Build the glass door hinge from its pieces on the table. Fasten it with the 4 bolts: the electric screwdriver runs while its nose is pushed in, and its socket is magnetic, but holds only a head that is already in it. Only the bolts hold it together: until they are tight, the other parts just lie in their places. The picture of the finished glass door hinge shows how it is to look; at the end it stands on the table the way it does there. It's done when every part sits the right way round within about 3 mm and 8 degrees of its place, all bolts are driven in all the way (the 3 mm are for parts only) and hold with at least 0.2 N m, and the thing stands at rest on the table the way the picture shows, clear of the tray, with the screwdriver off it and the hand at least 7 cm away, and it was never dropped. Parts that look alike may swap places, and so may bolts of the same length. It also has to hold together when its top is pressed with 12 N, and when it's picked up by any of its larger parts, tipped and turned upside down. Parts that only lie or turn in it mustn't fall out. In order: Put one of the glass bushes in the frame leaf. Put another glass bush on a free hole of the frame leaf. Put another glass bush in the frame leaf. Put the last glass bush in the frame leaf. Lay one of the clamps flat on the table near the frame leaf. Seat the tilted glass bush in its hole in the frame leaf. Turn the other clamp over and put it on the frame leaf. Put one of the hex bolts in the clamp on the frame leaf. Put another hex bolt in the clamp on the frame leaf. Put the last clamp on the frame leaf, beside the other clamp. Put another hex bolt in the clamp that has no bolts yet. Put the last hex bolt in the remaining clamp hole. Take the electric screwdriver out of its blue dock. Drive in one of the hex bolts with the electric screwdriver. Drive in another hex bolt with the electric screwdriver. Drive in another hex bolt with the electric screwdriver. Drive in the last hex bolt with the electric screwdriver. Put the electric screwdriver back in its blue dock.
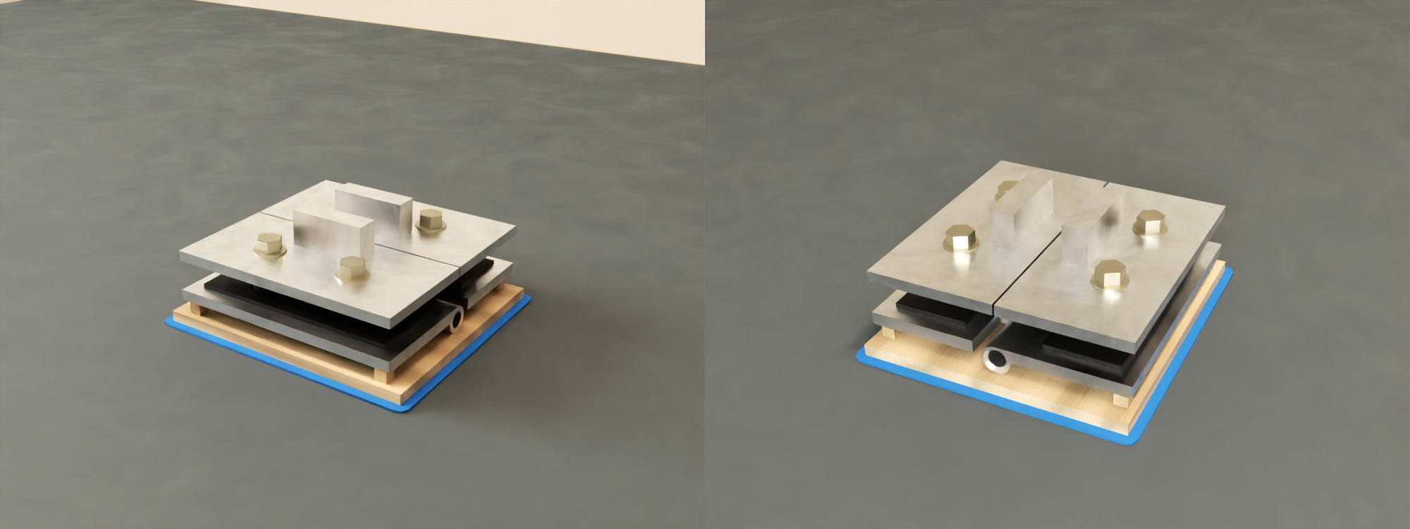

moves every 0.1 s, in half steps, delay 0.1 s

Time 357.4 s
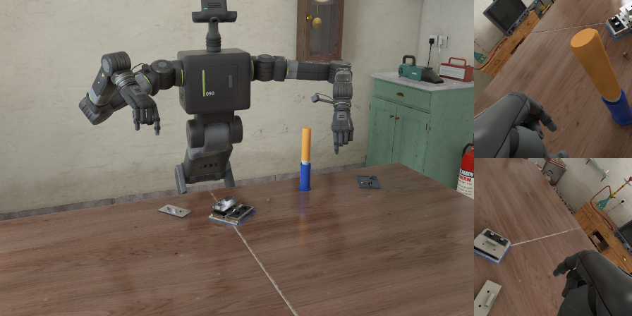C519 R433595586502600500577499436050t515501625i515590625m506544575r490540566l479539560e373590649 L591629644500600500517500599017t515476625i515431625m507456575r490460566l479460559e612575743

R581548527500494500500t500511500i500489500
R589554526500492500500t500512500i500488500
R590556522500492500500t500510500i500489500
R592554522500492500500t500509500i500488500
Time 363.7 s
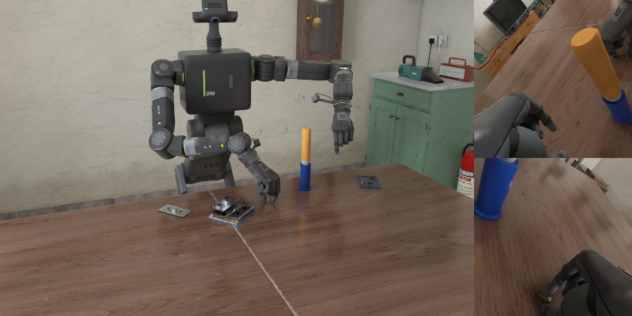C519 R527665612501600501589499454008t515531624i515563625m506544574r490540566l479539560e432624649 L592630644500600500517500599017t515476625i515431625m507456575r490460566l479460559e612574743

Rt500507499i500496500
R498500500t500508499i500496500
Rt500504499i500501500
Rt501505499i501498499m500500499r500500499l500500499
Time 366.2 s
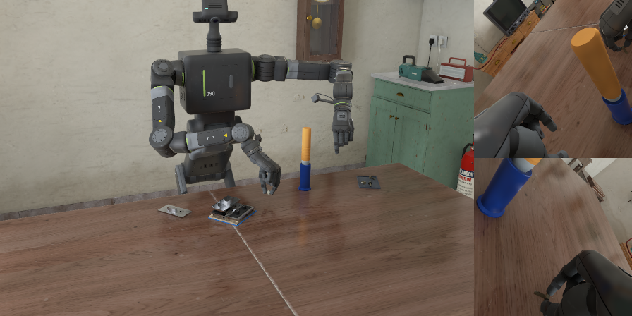C519 R527658611491597476592499461001t515535625i516559625m507544571r490541562l478539557e433621647 L592630644500600500517500599017t515476625i515431625m507456575r490460566l479460559e612574743

R499498506457484516500t500504499
R499498506457486516500
R497500506455486513500
R497502506455486513500
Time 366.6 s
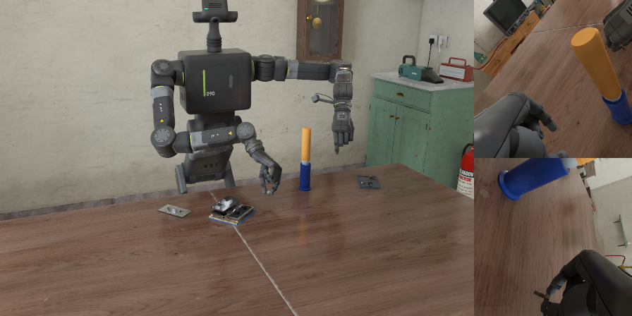C519 R527657611485583446596499471001t515535625i516559625m507544571r490541562l478539557e433622647 L592630644500600500517500599017t515476625i515431625m507456575r490460566l479460559e612574743

R495504505456486511500
R495506503460488510500
R495510503467490507500
R496512501475492504500e498506500
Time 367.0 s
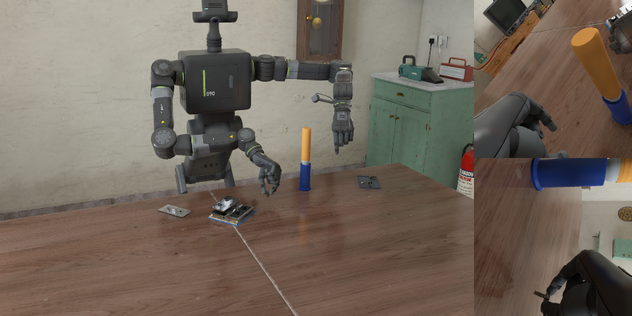C519 R526657611485565426598499479001t515535625i516558625m507544571r490541562l478539557e432623648 L592630644500600500517500599017t515476625i515431625m507456575r490460566l479460559e612574743

R496516501483494504500
R496514499
R498508500
hold
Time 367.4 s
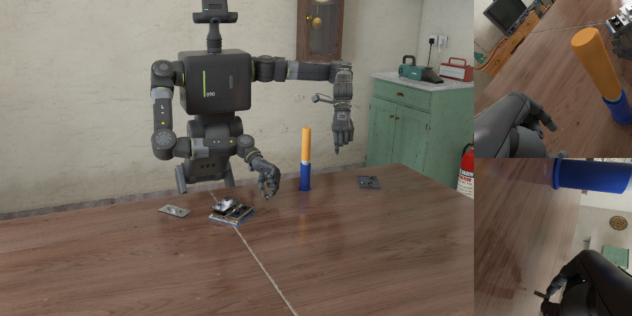C519 R526660610486557419598499483001t515535625i516558625m507544571r490541562l478539557e432625649 L592630644500600500517500599017t515476625i515431625m507456575r490460566l479460559e612575743

R498500502
hold
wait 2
Ri500496499m500500499
R500500502t500505499r500500499l500500499
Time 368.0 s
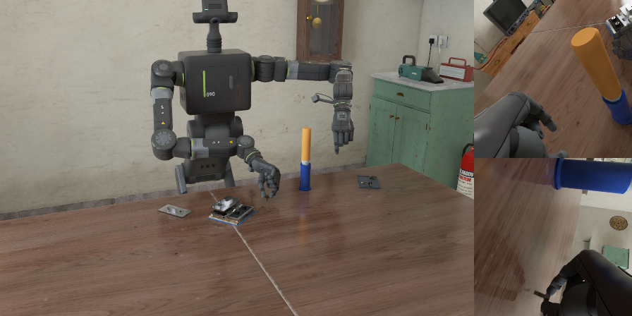C519 R526661610486557419598499483001t515535625i516558625m507544570r490541562l478539557e432625649 L592630644500600500517500599017t515476625i515431625m507456575r490460566l479460559e612575743

Rm500500498
R498502502i501495499
R498502502r500500499l501501499
R497502504
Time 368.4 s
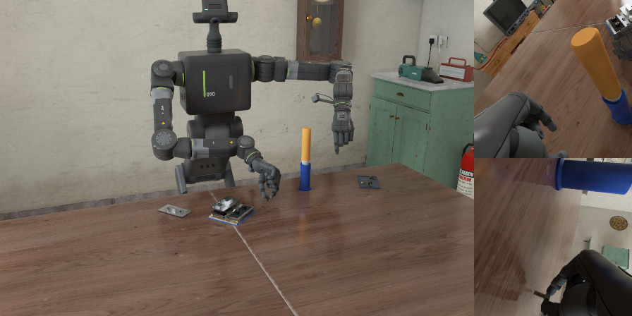C519 R526661610486557419598499483001t515535625i516558626m507544569r490541561l478540556e432625649 L592630644500600500517500599017t515476625i515431625m507456575r490460566l479460559e612575743

R499500506t501505498
R499500508
R498500510502500498500i500496498
R499498508510500498500
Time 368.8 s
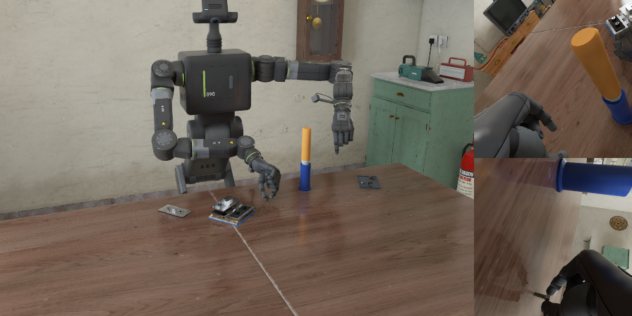C519 R526661612486558420598499483001t514535624i516558626m507544569r490541561l479540555e432626650 L592630644500600500517500599017t515476625i515431625m507456575r490460566l479460559e612575743

R497496504519500497500
R498494498529500494500
R497494495535500493500
R497494493539500494500
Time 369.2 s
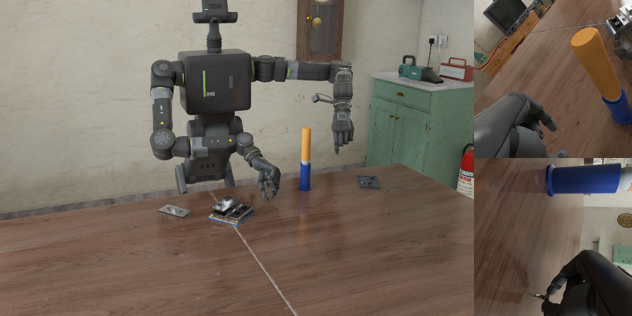C519 R526662612488570429598499482001t514536624i516559625m507544569r490541561l479540555e431625649 L592630644500600500517500599017t515476625i515431625m507456575r490460566l479460559e612575743

R497494495537500494500t502504499
R497494495538500492500
R497496493540500492500
R497496491540500492500
